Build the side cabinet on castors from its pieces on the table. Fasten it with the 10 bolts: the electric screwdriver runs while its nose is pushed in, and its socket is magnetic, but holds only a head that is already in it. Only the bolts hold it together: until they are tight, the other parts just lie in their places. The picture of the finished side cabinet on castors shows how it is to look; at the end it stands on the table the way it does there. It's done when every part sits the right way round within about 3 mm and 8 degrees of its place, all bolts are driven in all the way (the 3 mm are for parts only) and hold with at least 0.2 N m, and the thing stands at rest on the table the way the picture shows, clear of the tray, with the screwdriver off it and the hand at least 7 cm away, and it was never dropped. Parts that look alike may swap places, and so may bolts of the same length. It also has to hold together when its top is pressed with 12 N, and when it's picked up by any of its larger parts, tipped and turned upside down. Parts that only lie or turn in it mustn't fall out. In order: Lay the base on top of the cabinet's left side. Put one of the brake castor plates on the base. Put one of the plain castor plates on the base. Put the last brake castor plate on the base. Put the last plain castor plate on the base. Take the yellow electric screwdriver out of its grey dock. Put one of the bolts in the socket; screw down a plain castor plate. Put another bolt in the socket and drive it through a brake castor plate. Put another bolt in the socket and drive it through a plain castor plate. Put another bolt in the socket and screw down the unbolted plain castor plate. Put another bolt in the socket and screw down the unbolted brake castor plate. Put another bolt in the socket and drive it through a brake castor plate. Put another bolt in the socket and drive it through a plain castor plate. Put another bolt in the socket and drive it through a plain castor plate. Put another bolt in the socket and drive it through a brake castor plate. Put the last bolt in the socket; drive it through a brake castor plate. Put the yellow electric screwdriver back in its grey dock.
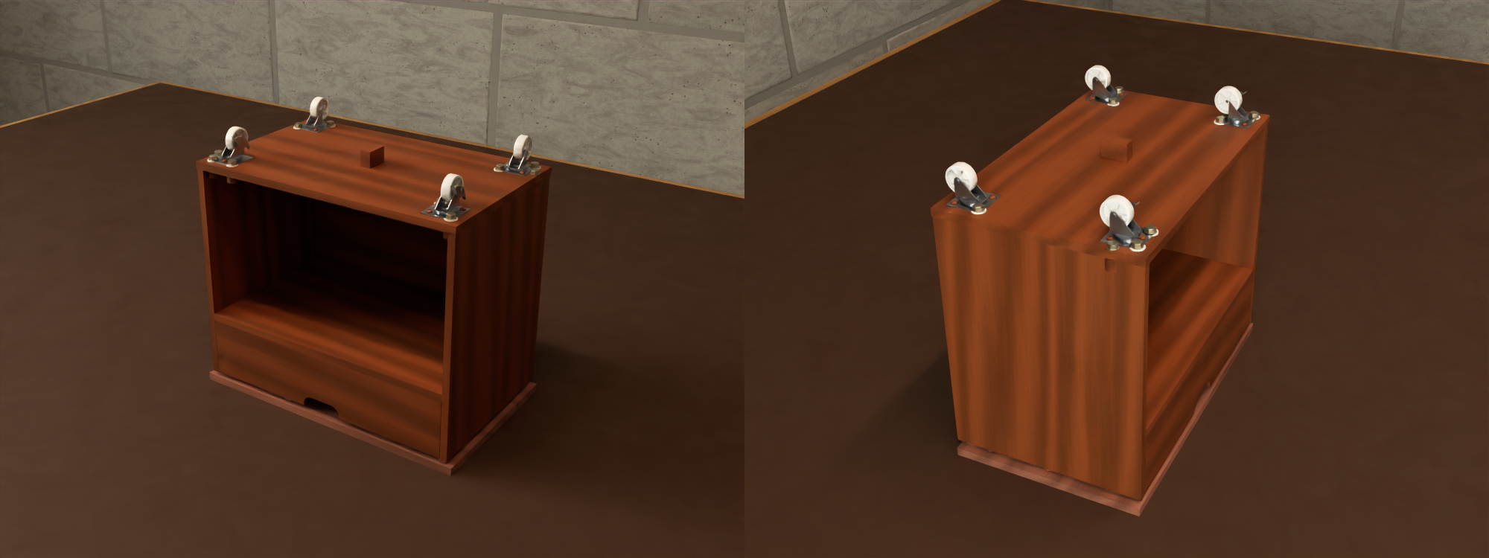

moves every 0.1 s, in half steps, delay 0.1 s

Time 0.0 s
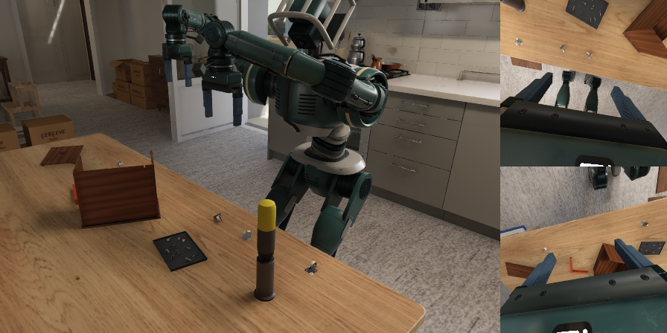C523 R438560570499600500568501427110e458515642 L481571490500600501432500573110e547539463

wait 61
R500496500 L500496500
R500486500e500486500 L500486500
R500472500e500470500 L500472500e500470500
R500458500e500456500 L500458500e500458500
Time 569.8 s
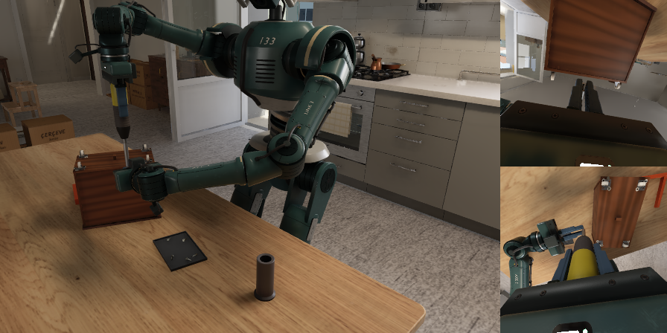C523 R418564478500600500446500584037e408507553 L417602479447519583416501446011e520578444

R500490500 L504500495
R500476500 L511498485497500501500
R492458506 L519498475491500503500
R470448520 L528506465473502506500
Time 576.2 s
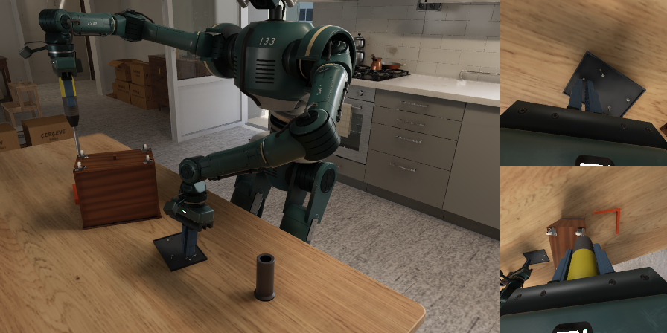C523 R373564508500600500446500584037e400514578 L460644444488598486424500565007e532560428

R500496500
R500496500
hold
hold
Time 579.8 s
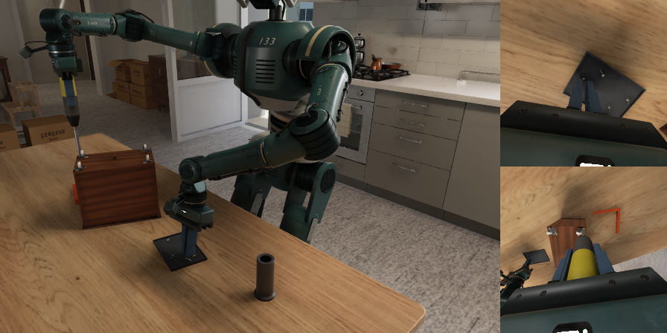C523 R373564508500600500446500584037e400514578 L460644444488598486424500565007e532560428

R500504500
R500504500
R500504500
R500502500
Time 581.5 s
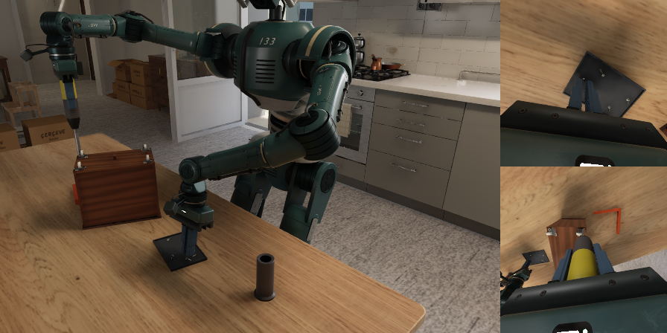C523 R373566508500600500446500584037e400514578 L460644444488598486424500565007e532560428

R497498501
hold
R501498498
hold
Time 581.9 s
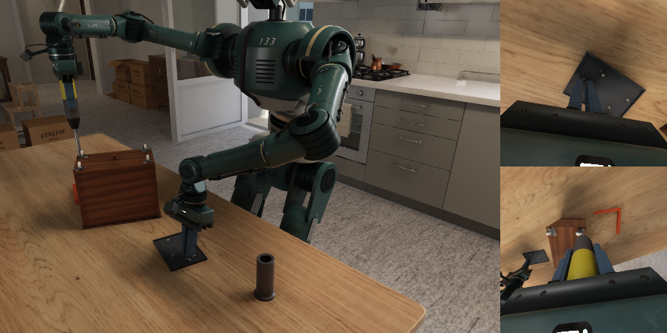C523 R373566508501600500446500584037e400514578 L460644444488598486424500565007e532560428

hold
hold
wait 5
R499498497
R501498498
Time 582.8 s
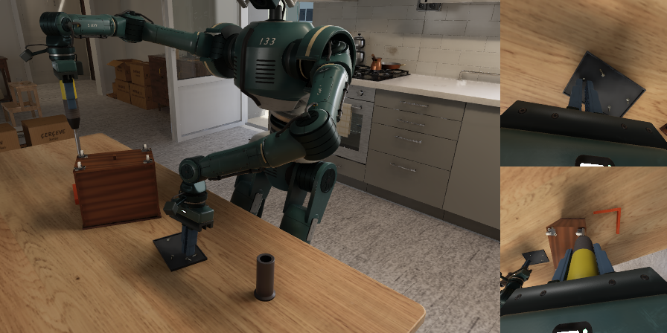C523 R373566508500600500446500584037e400514578 L460644444488598486424500565007e532560428

R504498501
R501498503
hold
hold
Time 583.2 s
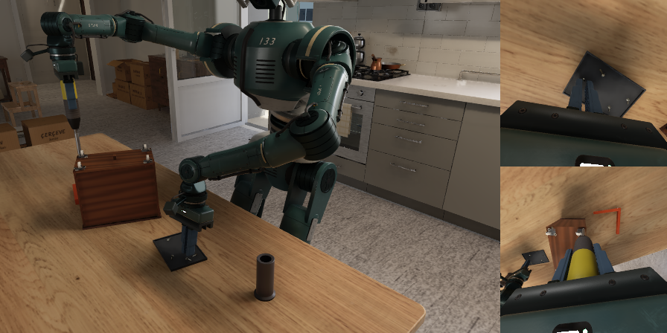C523 R373566508500600500446500584037e400514578 L460644444488598486424500565007e532560428

hold
R501498498
hold
hold
hold
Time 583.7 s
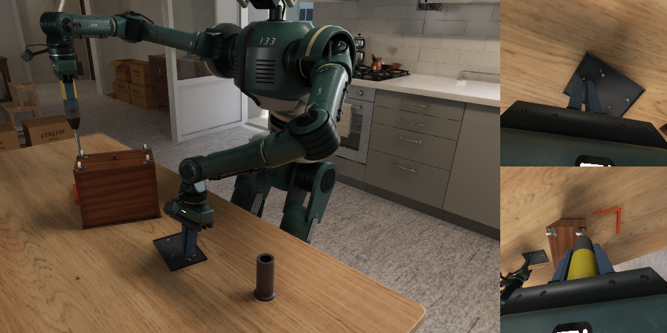C523 R373566508500600501446500584037e400514578 L460644444488598486424500565007e532560428

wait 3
R499496497
hold
hold
R503498499
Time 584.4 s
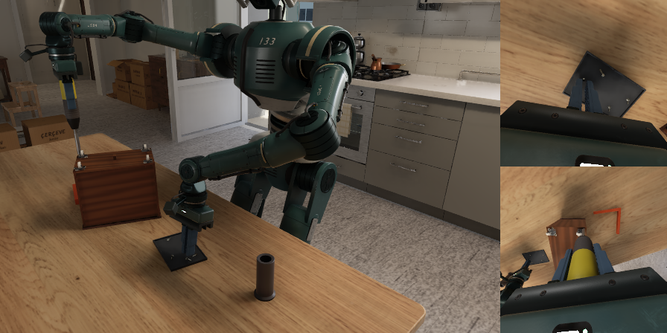C523 R373566508500600501446500584037e400514577 L460644444488598486424500565007e532560428

R501498503
R499498504
hold
R498498499
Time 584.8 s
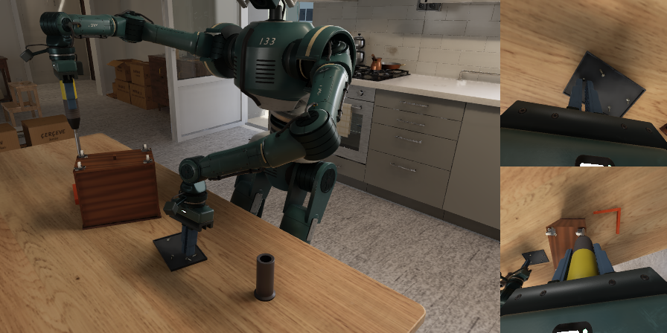C523 R373566508500600500446500584037e400514578 L460644444488598486424500565007e532560428

hold
hold
hold
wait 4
R499502497
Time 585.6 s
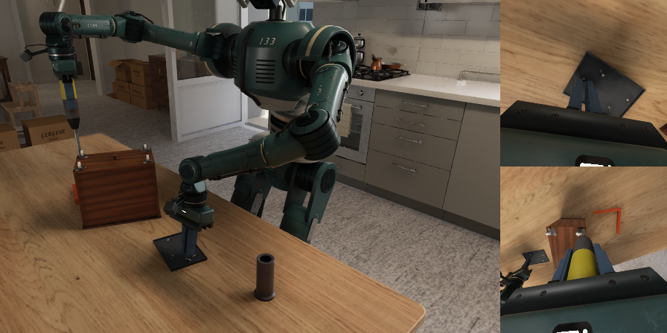C523 R373566508501600500446500584037e400514578 L460644444488598486424500565007e532560428

R499506497
R499508497
R498508499
R498508499
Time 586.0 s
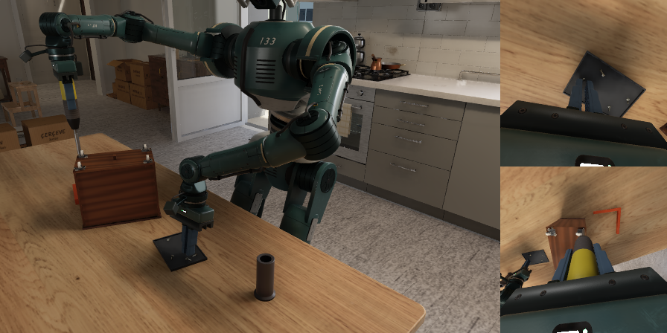C523 R373566508501600501446500584037e400515577 L460644444487598486424500565007e532560428

hold
R498508499
hold
R498508499497502501500
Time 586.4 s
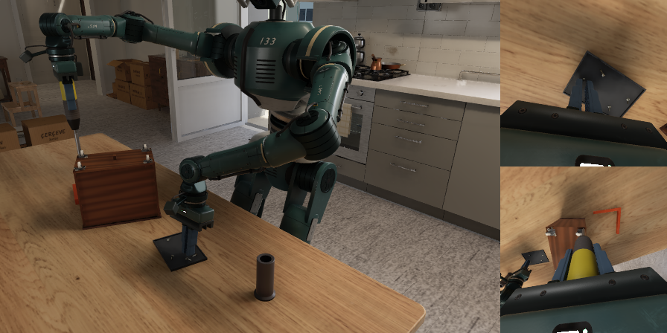C523 R373567508501600501446500584037e400515577 L460644444487598486424500565007e532560428

hold
hold
hold
hold
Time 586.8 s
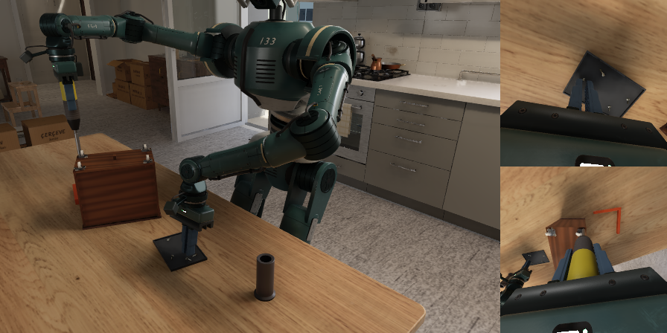C523 R373567508501600501447500585037e400515577 L460644444487598486424500565007e532560428

R498508499
R498508499499502502500
hold
hold
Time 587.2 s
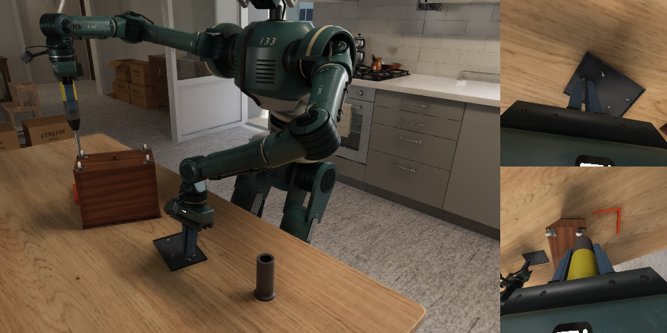C523 R373567508500600501447500585037e400515577 L460644444487598486424500565007e532560428

R498508499
hold
hold
hold
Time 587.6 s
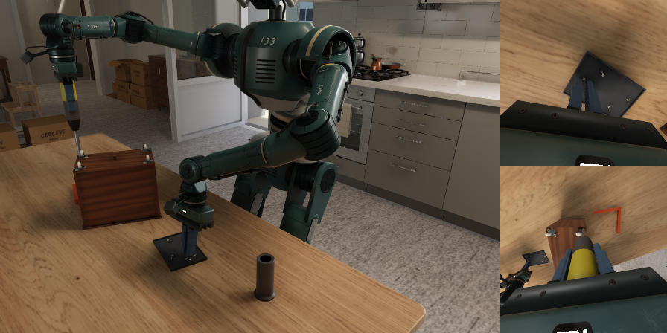C523 R373567508500600501448499585037e400515577 L460644444487598486424500565007e532560428

R498508499497502501500
hold
hold
hold
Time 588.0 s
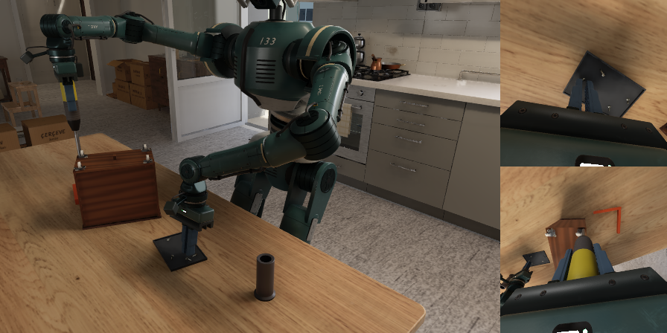C523 R373567508500600501448500586037e400515577 L460644444487598486424500565007e532560428

R496508499
R496508499500502500500
hold
R498508499
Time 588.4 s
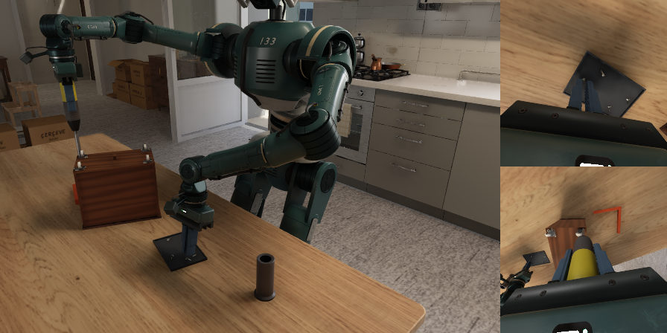C523 R373567508501600501449500586037e400515577 L460644444487598486424500565007e532560428

hold
R498508499
R498508499497502501500
hold
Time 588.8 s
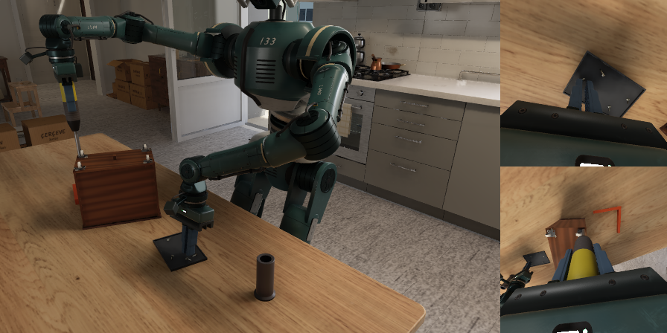C523 R373568508501600501449499586037e400515577 L460644444487598486424500565007e532560428

R498508499
hold
hold
hold
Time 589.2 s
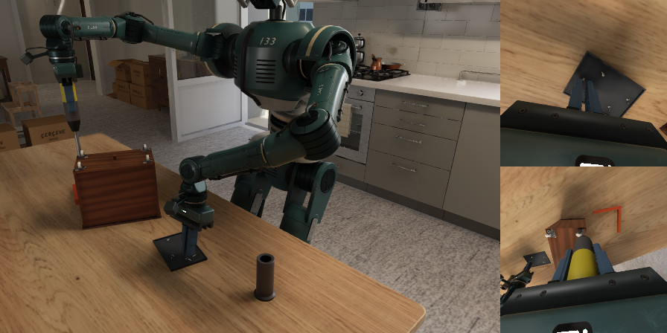C523 R373568508501600501450500586037e400515577 L460644444487598486424500565007e532560428

R498508499
R498498499500500500500
hold
hold
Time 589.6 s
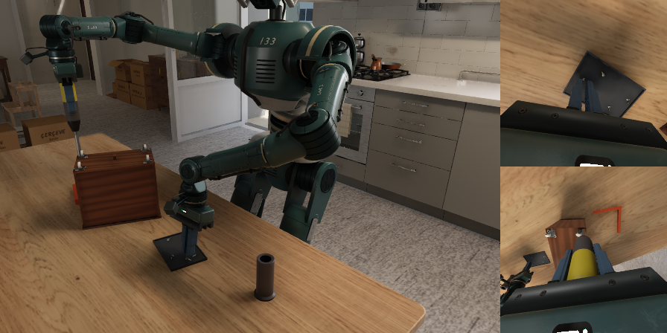C523 R373567508501600501449500586037e400515577 L460644444487598486424500565007e532560428

hold
hold
hold
hold
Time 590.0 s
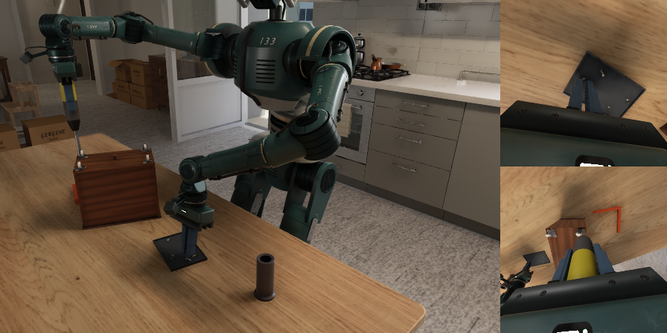C523 R373567508501600501449500586037e400515577 L460644444488598486424500565007e532560428

hold
hold
hold
hold
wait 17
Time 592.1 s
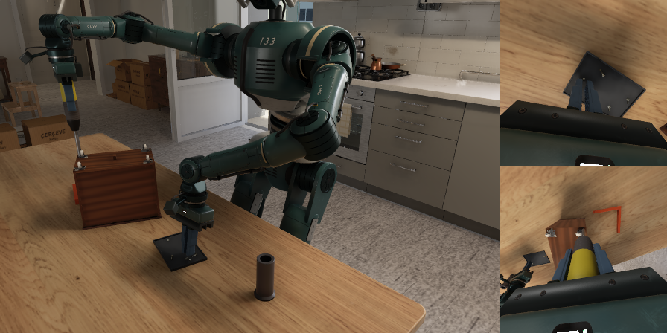C523 R373567508501600501449500586037e400515577 L460644444488598486424500565007e532560428

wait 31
L502500501
R500500500 L509504505
L514508509
R500498500500496500500 L510512508
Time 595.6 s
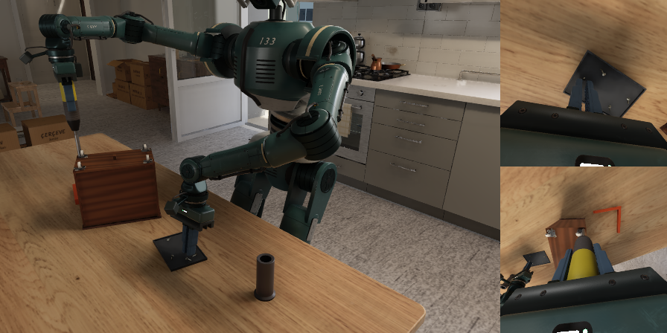C523 R373567508501600501449500586037e400515577 L461644444487598486424500565007e533560428

R500498500500492500500 L501514503
R500496500 L498512499
R498492499 L498508499
R498488499 L500506500
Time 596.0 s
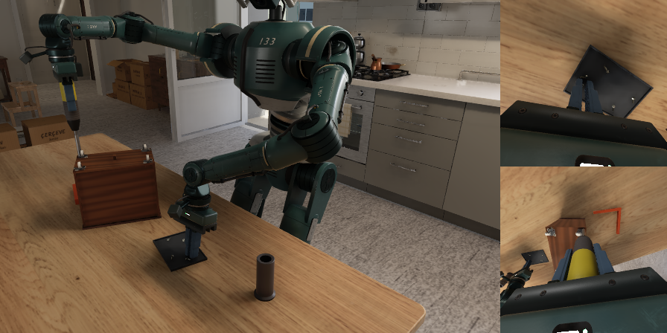C523 R373567508501600501446500584037e400515577 L462647445488598486424500565007e533562428

R499482497 L502506501
hold
R500494500
hold
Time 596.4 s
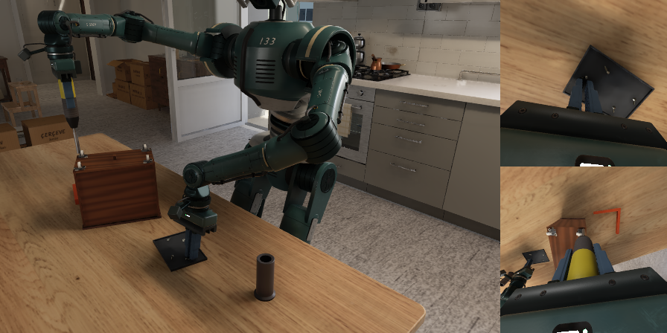C523 R372565508501600501446500584037e400514577 L462648445487598486424499565007e533562429

L502502501500500500493
hold
hold
hold
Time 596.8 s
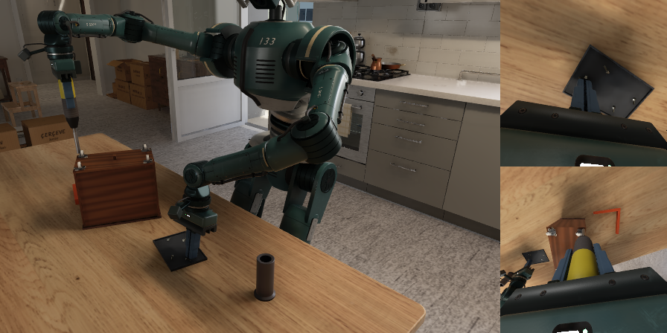C523 R372565508501600501446500584037e400514577 L462648445487598486424499566002e533562429

hold
hold
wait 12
R502490501 L502498501
R503476499 L501484503504496501500
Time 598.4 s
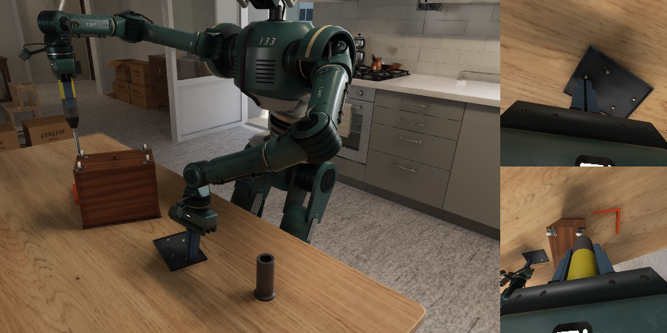C523 R372565508501600501446500584037e400514577 L462648445487598486424499566002e533562429

R510460495 L496466507513488506500
R531448483 L483450513527476513500
R555448468 L468440521540466518500
R577460454 L455436527551460519500
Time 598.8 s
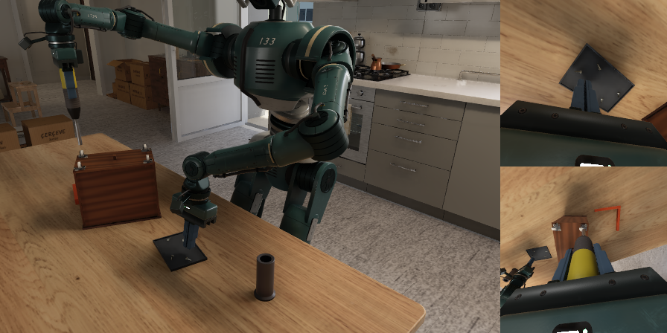C523 R377557505501600501446500584037e401511576 L459639447482598498417485554002e536560427

R589474449 L446436530555458518500
R594484447 L438436534557456513500
R596490448 L436438540561458508500
R595494449498500499500e516480459 L436440540561462506500
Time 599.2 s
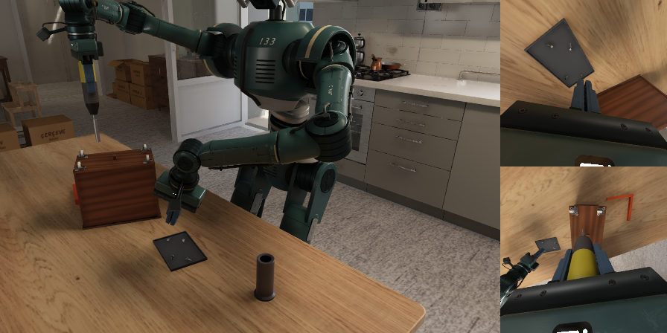C523 R396552494500600501446499584037e403507569 L447625455466589530409461513002e539560427

R591500448 L437442538563464502500
R592512446 L436442540565466496500
R579524453 L437446542568470493500
R550528470 L437448542568474491500
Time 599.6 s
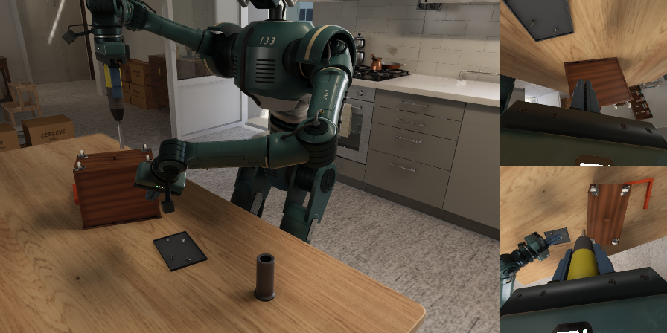C523 R416554482500600500446500584037e407504558 L433612464455568558411467469002e533565430

R521528488 L442454546565478488500
R505522497 L448464550557484487500
R499516502 L459478547544490489500
L470488539523494495500
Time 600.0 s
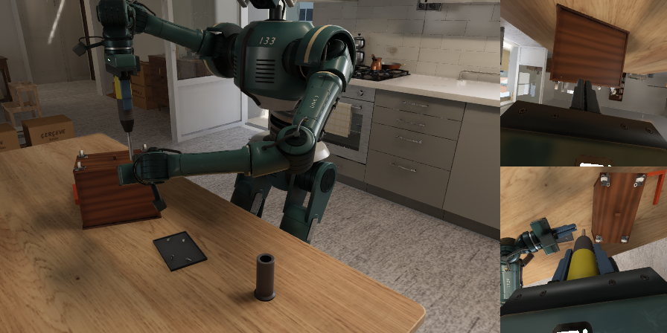C523 R421560480501600500446500584037e408506553 L421603474450541577415495447002e523572437

L480496527507498498500
R500496500499500502500 L491498514
hold
hold
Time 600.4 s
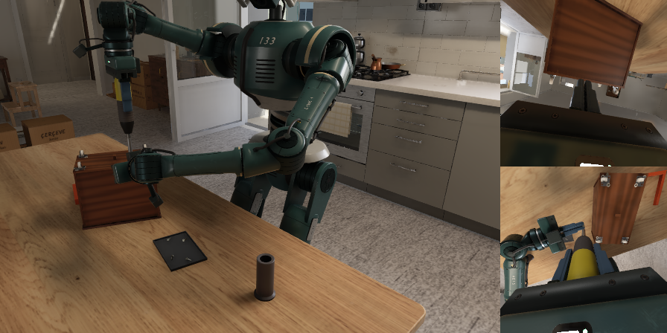C523 R421561480500600500446500584037e408507554 L417602479450536578416500446002e519573441

hold
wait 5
R496500499
R492502497
R491504497
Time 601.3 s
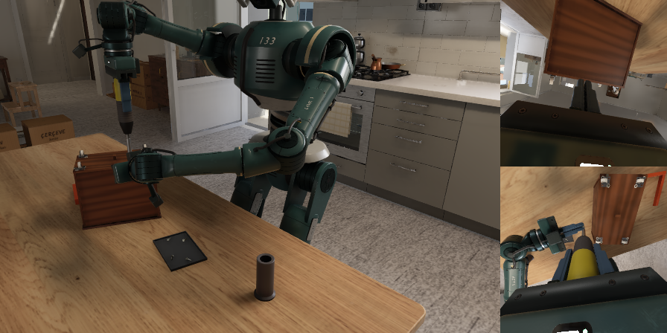C523 R420561479500600500446500584037e408507554 L417602479450537578416500446002e519573441

R492504497
R494506500
R496506501
R498506499
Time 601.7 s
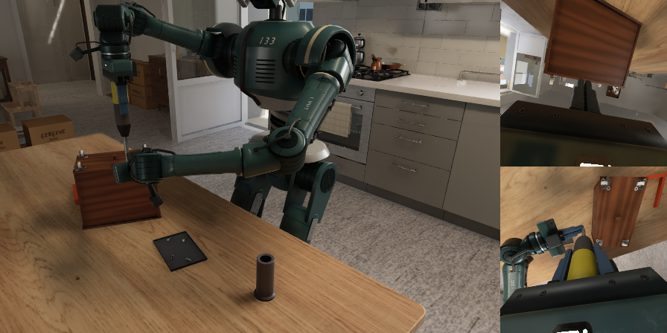C523 R418563479500600500446500584037e407508553 L417602479450537578416500446002e519573441

R500506500
R500508500
R500510500 L500494500
hold
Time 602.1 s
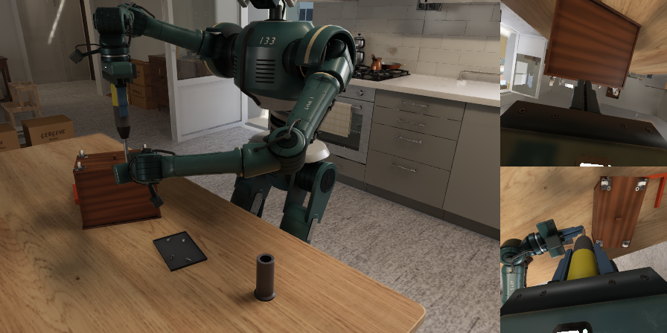C523 R418564479500600500446500584037e407509553 L417603479450537578416500446002e519573441

R498508499
R498510499
R500510500
R503508499
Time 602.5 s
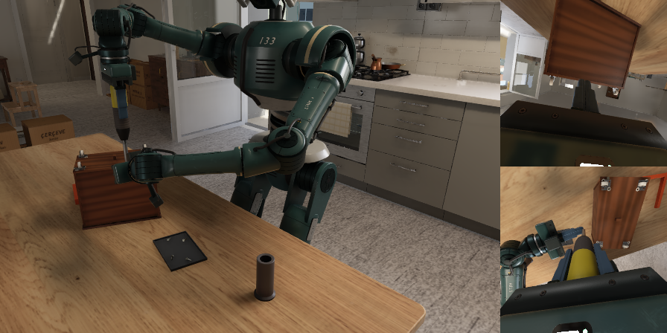C523 R418565479500600500446500584037e407509553 L417603479450538578416500446000e519573441

R500496500 L500498500500500500500
R500496500
hold
R502502501
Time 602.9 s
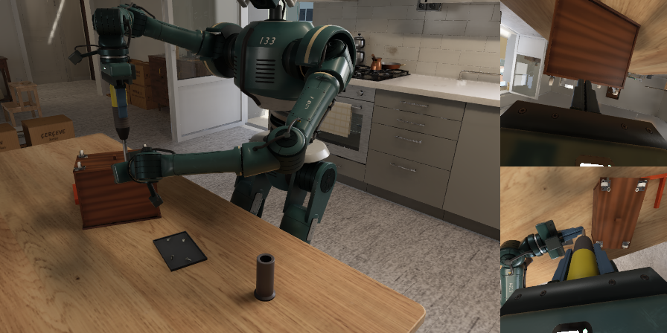C523 R418564479500600500446500584037e407509553 L417603479450538578416500446001e519573441

hold
hold
hold
hold
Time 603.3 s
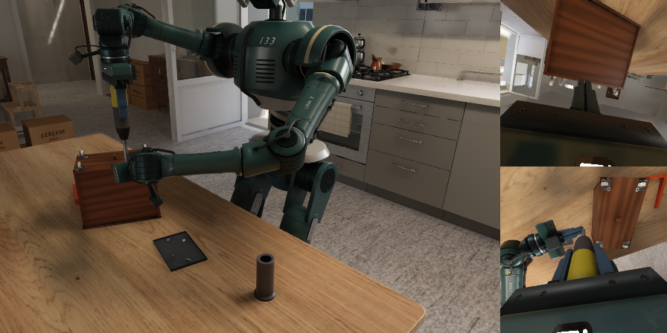C523 R418564479500600500446500584037e407509553 L417603479450538578416500446001e519573441

hold
hold
hold
hold
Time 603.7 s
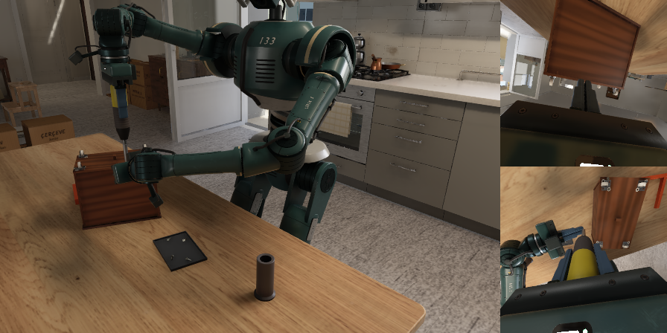C523 R418564479500600500446500584037e407509553 L417603479450538578416500446001e519573441

hold
hold
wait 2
L500498500502500501515
R502500501 L500498500502500501511
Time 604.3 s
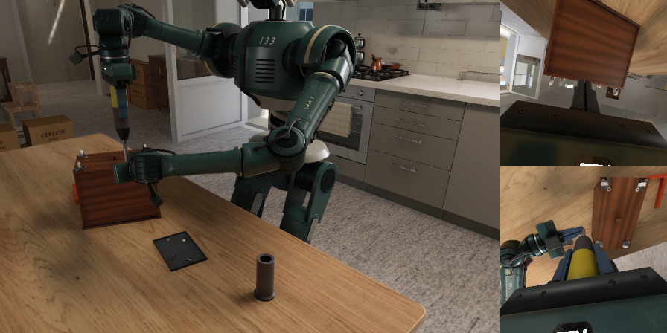C523 R418564479500600500446500584037e407509553 L417603479450538578416500446002e519573441

hold
L502502501
hold
R500484500 L508498490498500499500
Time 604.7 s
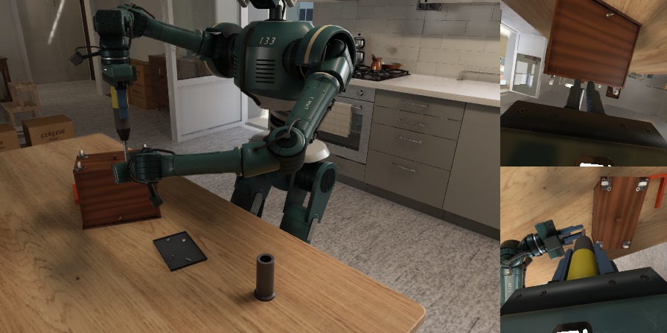C523 R418565479500600500446500584037e407509553 L417603479450537578416500446012e519573441

R501468503 L516492478496500499500
R501454515 L528498461482502496500
R497448533 L541512446466506493500
R496452558 L548532438454510491500
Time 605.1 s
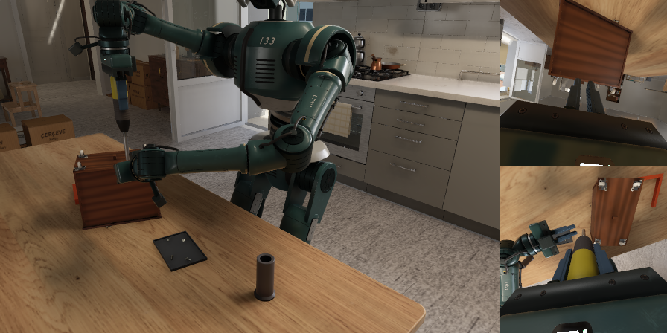C523 R418558481500600500446500584037e407507554 L422603472452546575415497447012e522571438

R496464581 L554552438446514486500
R497476592 L556566439442516483500
R496484596 L554570438444518484500
R496490596 L554572440446520480500
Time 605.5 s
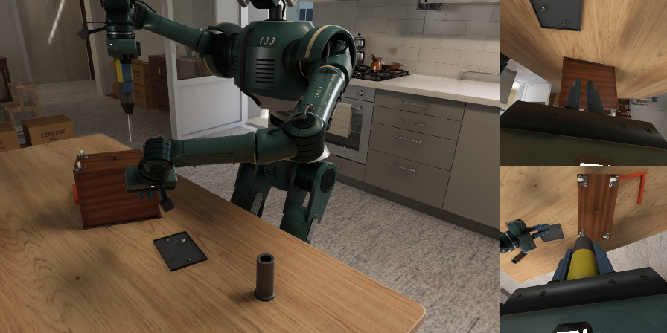C523 R417551498500600499446500584037e404504570 L434615458465576554409487460012e527562431

R493494597 L554572440446520478500
R494508589 L553574442446522478500
R496522575 L550574445449522477497
R499528548 L539570458457520477506
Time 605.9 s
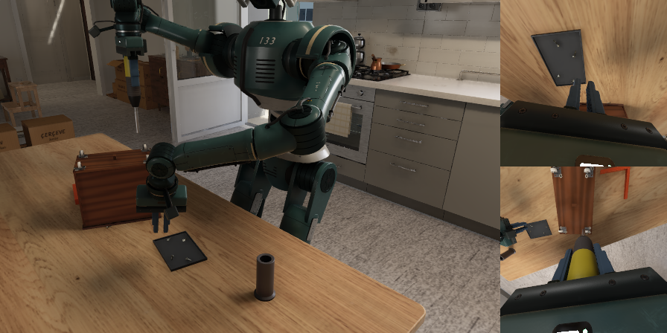C523 R416552518500600499446500584037e402507590 L445631445486596523402490481012e526558429

R499528521 L526562473465516480500
R499524504e500504506 L513546485477510488500
R500520500 L506530494489504494500
R502508501 L503516499
